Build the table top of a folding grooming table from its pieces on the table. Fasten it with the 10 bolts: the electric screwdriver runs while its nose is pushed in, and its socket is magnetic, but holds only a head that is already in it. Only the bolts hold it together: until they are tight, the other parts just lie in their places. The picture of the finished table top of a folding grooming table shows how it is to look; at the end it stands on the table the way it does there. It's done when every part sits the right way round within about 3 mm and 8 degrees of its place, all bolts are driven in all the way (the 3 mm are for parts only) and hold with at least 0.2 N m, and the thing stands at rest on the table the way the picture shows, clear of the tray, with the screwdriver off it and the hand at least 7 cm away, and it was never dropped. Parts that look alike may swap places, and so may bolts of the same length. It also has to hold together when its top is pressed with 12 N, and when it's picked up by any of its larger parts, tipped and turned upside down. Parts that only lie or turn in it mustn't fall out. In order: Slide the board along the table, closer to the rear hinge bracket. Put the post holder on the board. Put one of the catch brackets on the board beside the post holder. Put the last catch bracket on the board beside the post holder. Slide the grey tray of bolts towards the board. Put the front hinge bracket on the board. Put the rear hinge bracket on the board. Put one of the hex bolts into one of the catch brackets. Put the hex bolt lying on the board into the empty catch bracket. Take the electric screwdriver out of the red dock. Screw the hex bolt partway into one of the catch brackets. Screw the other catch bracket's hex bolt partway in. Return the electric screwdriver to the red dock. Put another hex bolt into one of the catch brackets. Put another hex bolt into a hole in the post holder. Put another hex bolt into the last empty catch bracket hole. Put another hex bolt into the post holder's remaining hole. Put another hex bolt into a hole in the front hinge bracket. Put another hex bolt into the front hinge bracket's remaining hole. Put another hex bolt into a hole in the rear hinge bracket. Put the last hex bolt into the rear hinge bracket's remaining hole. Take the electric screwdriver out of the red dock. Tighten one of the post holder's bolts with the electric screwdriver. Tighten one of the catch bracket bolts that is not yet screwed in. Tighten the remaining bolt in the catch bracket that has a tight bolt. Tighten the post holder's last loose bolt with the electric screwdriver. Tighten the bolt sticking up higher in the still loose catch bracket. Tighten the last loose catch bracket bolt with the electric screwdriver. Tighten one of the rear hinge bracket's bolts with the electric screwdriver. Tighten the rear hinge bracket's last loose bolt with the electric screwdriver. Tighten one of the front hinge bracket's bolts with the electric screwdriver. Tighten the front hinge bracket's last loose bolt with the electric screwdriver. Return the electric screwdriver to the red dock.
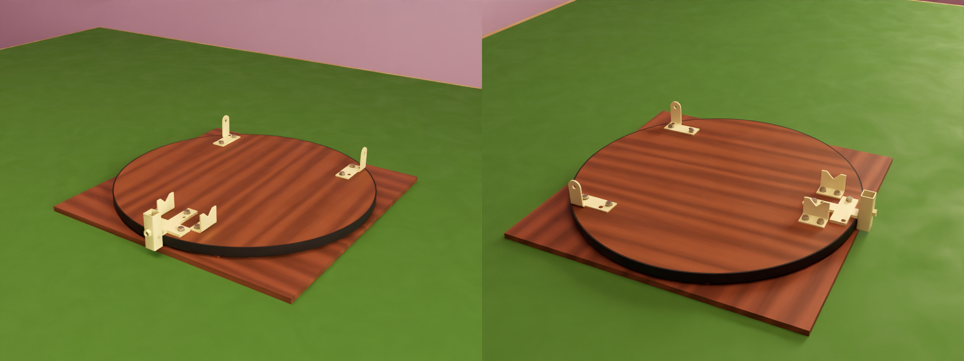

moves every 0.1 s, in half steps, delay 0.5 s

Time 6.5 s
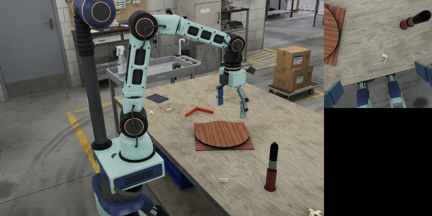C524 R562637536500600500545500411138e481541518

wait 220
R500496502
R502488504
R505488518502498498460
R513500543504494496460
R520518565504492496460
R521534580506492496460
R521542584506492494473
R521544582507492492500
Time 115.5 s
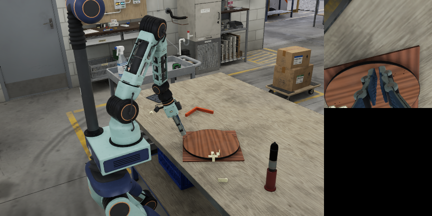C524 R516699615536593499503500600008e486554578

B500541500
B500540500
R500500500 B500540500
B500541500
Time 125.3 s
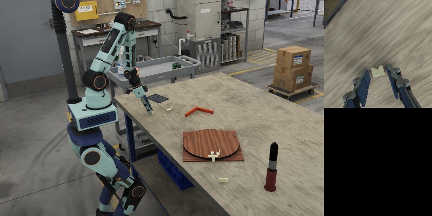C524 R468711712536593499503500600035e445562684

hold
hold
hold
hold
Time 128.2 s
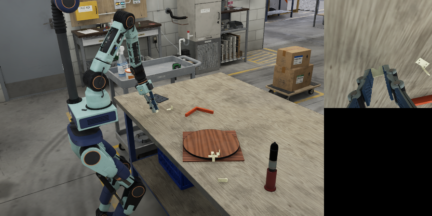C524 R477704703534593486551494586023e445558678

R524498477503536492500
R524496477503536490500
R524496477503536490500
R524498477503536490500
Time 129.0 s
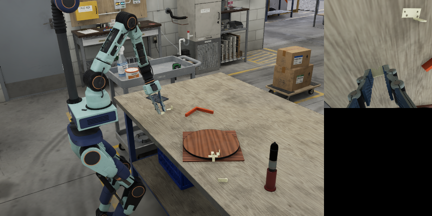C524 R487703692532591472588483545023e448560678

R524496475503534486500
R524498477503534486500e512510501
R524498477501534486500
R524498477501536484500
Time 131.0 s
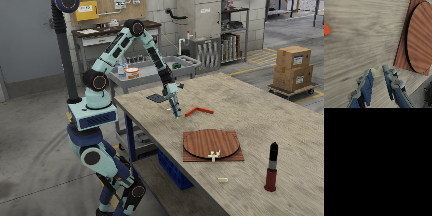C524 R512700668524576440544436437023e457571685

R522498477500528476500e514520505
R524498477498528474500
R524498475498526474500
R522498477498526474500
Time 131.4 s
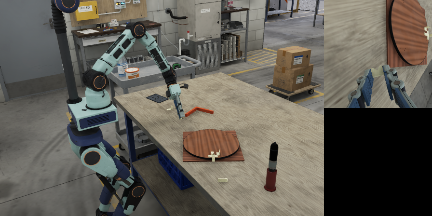C524 R517700663522572434518431430023e458575688

R522498475498526474500
R524498477498526474500
R524496477498526472500
R524496477498524470500
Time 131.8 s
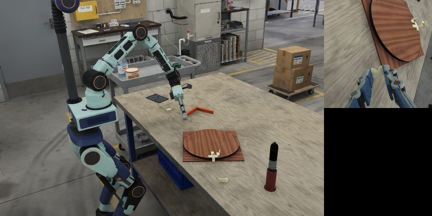C524 R522699658520568429489430430023e461579690

R522498477498522470500
R524498477498524470500
R526498478498524472500
R524498477498522472500
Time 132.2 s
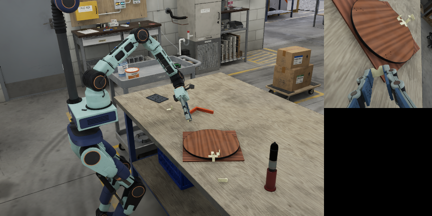C524 R527699653518563424462433436023e463584692

R524498475496522470500
R524498477496522468500
R524498475496520468500
R524498475496518470500
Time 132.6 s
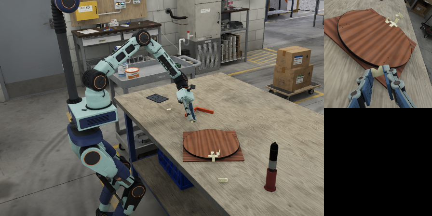C524 R532698648517557420437444446023e464590695

R524498477496520470500
R524498477496520468500
R522498477496516468500
R522500477496516468500
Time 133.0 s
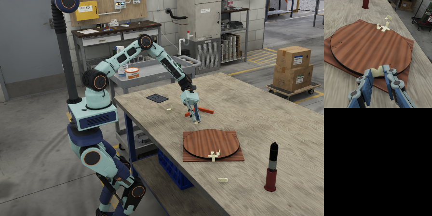C524 R537698643515552416418459460023e467597696

R519500483498514474500
R513500489499508484500
R507498492499504490500
hold
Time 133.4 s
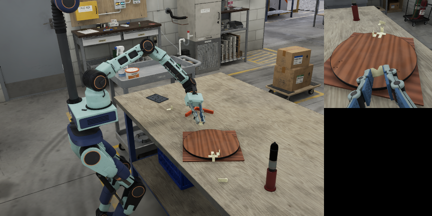C524 R542698638514546412406479474023e469604698

hold
hold
hold
hold
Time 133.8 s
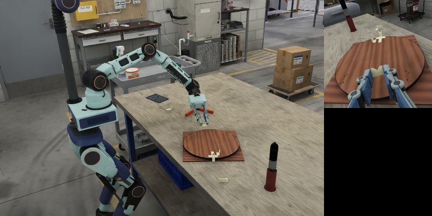C524 R546698634513542410401497484023e471609698

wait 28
R500506502
R500516504500502500500
R500526506
R499534508
R497534508
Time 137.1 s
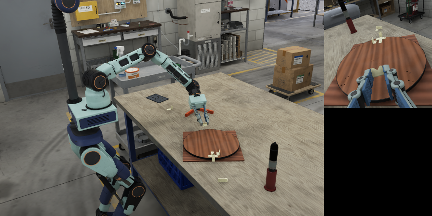C524 R547697634513541410401499485023e471610698

R500528506
R500518504e506508494
R500510502
hold
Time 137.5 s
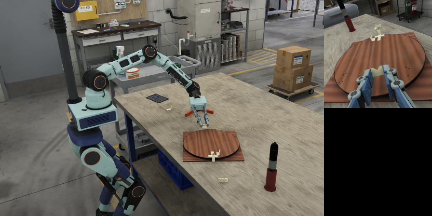C524 R547702635512541410401499486023e472613698

R500502500500500500514
R500500500500500500513
hold
hold
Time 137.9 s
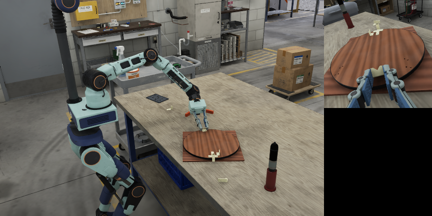C524 R546707636513541410401499486023e473617698

hold
hold
hold
hold
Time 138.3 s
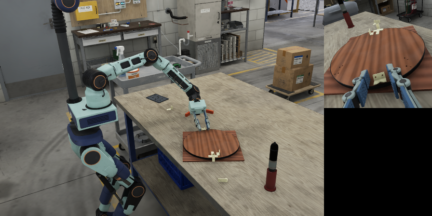C524 R546707636513541410401499486036e473618698

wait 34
R500494504
R497480510502500500500
R497472522502500500503
R496472534
R496480534502500502500
R497488518
R500496504500500500500
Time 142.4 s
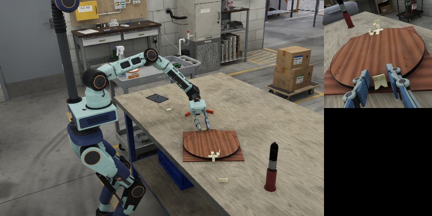C524 R546707636513541410401499486037e473617698

hold
hold
hold
hold
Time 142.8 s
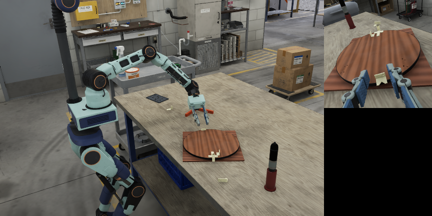C524 R545701642513542410401499485040e471612700

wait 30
R500502500500500500496
R500516496
R501534490500498500500
R501538490
R498532494498498500500
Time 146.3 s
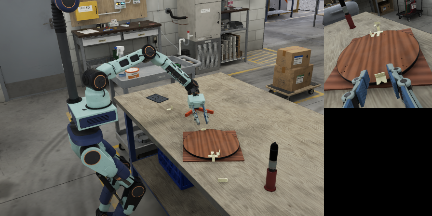C524 R545701643513542410401499485040e470612700

R498520498
R500508500
hold
hold
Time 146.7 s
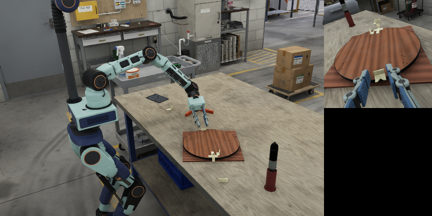C524 R545705641513542410401499485036e471615700

R500500500502500500464
hold
R500500500500500500500
hold
hold
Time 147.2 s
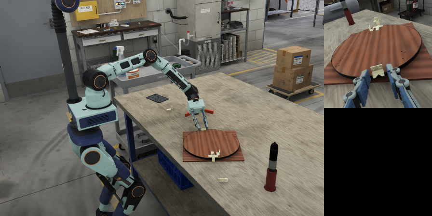C524 R545709641514542410401499484036e472619700

hold
hold
hold
hold
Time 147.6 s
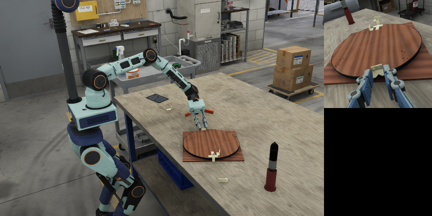C524 R545709641514542410401499484024e472618700

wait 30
R500498500
R500490498502500498500
R500482494504502494500
R499478482509504487500
R500480472515508479500
R498482464522510473500
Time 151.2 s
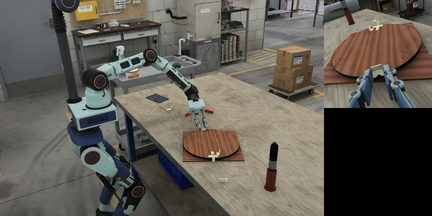C524 R545709641514542410401499484023e472618700

R501486460524512473500
R500490462524512473500
R500490462524512473500
R498492462524512475500
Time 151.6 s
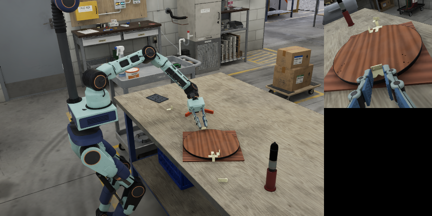C524 R545705638515545412401506486023e471614700

R499494460522514475500
R501496460524516475500e502464470
R500496462524516475500
R499496460524516477500e500472476
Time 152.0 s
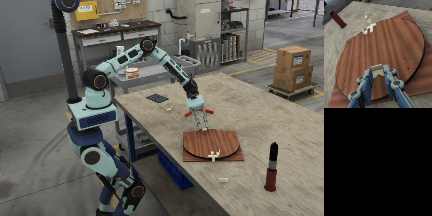C524 R546703630518557420404528498023e470603697

R498496462524516477500e499478484
R498496462524516477500e501478478
R498494462526518478500e504474470
R500494462525518480500
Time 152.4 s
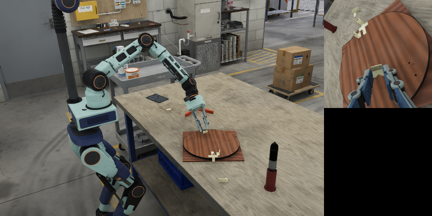C524 R546701622522566429412545514023e469594692

R500494462525518480500
R499496460527520482500
R500496462527520482500
R500496462527520484500
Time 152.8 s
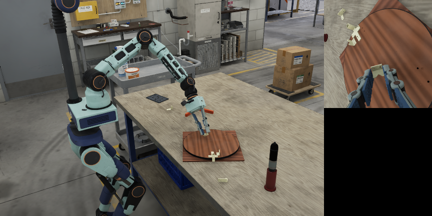C524 R545701613526574438423555534023e469589687

R498496462527520484500
R499496460527520484500
R501496460527520486500
R501496460527522486500
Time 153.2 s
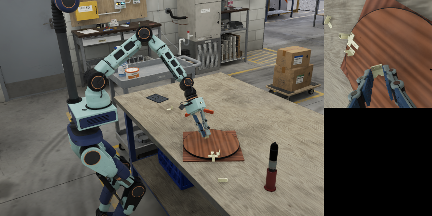C524 R546699605529581449439556555023e471581676

R501496458529522486500
R499496458529522486500
R499496458529520488500
R498496462529520490500
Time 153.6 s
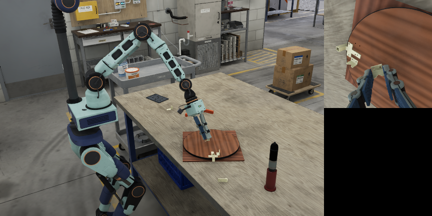C524 R546699597533586461455550574023e471574658

R499498460529522490500
R501498460529522490500
R498498462531522490500
R500496462529522492500
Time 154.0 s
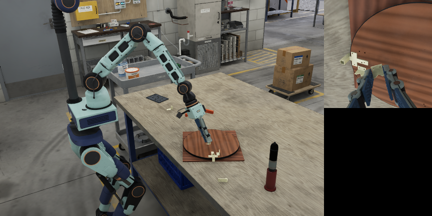C524 R546698588536589473473537589023e469569636

R500498464526520494500
R500500474520514495500
R499500482514510497500
hold
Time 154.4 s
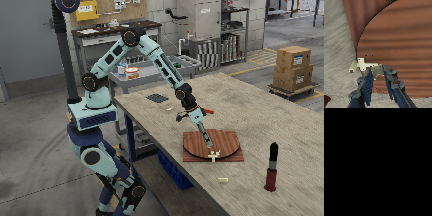C524 R546697579539591486491519598023e463569616

hold
hold
hold
hold
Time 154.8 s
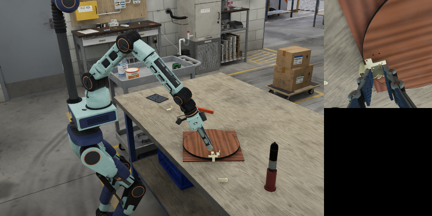C524 R546697572542591497505501600023e457572602

hold
hold
hold
hold
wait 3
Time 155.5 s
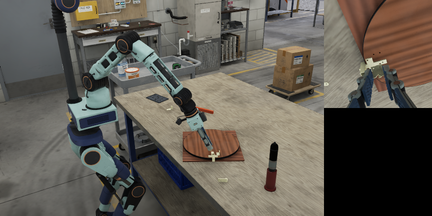C524 R546697572542591498506500600023e457573600

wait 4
R496504502
R492508503
R488518507
R487524509
R489526507
R494524504
R498518500
R500512498
R500508498
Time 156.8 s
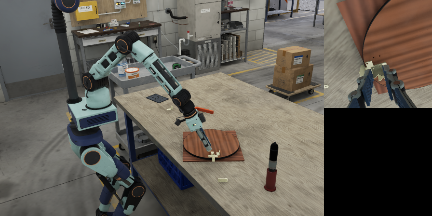C524 R544699573542591498506500600023e456573600

hold
R500504500
hold
hold
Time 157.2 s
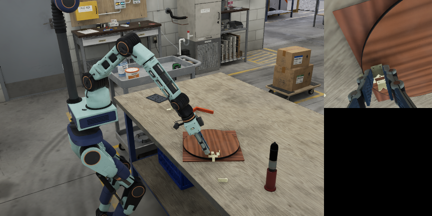C524 R542704574542591498506500600023e457575598

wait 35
R500504500500500500514
R500504500500500500508
hold
hold
hold
R500492500
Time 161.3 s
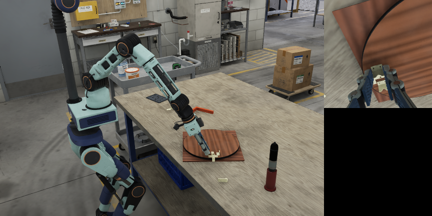C524 R542704574542591498506500600023e457575598

R500482500500500500540
R497464508500498500540
R495450518498496502540
R485458543494488504540
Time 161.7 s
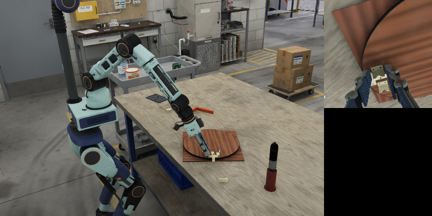C524 R542705574542590498506500600031e457576597

R477482573490478505540
R472498590488472507538e493470544
R470500594488470507500
R470500594489470507500
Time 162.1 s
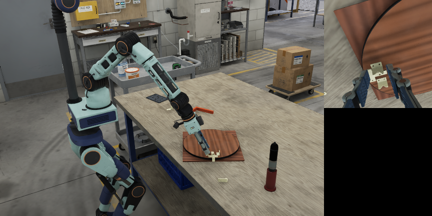C524 R542701574543590498505500600045e456573599

R472500592489470507500
R472502594489468509500
R472502594489470509500
R472502594489470507500
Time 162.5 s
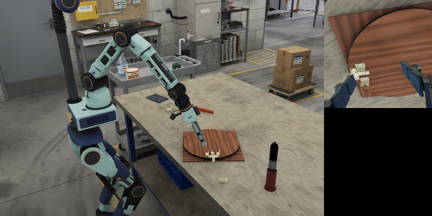C524 R538695588540592497491507599103e454565608

R470502594489470507500
R470502596491470507500
R470502596491470507500
R468502594491470507500
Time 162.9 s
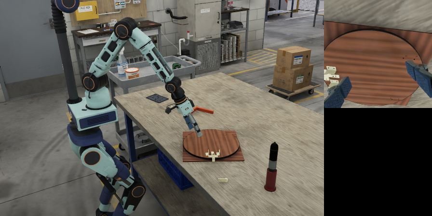C524 R531695609535593498468514594112e454560620

R468500594491470507500
R470500592491468507500
R472502594491468507500e491498550
R470504596491468507500
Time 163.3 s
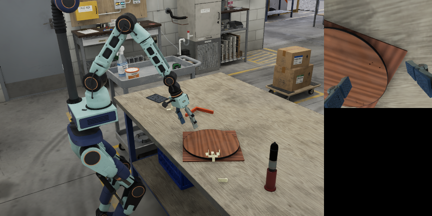C524 R525696629531595498447519583112e453556635

R472502594493470508500
R472502594493470508500
R472502594494468506500
R470502594496468506500
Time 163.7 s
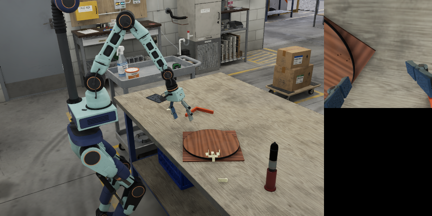C524 R518696650527596499428521567112e451554649

R470500594495468508500
R468500594495468508500
R470500594496470506500e498510530
R470502592496470506500
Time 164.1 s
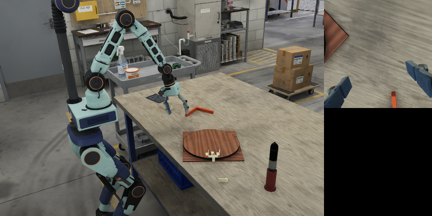C524 R512697670522598498414520547112e449554660

R470502594495468508500
R470502594497468508500
R470500594498468506500
R470500592498468506500
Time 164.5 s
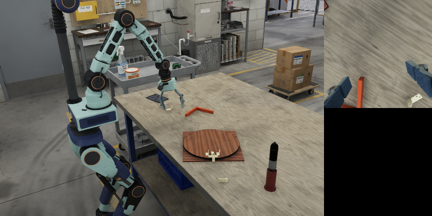C524 R505697691517598499404517524112e447555669

R470502592498468506500e512522529
R472502592498468506500
R472500594498468506500
R470500596500468506500
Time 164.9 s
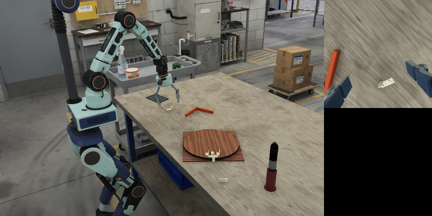C524 R498697711513599499401513500112e447559676

R470502596500468506500
R470504596500468506500
R470502594502468506500
R472502590502470506500
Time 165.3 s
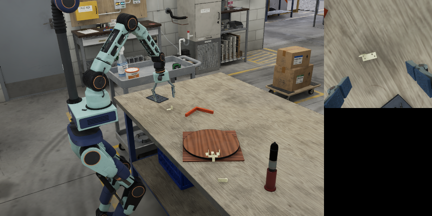C524 R492697732509600499403508476112e449563683

R472502584502472506500e510546537
R480502567502478504500
R487500545502486502500
R493500522502492500500
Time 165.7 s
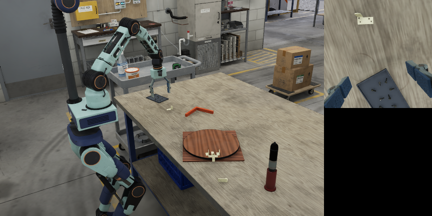C524 R485698752504600499412503453112e450571693

hold
R500500500
hold
hold
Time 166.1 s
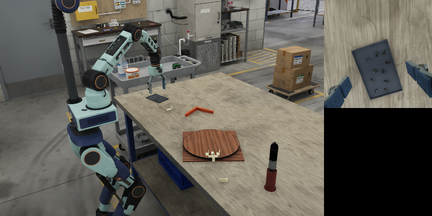C524 R479698770500600499423499436112e451581701

hold
hold
hold
hold
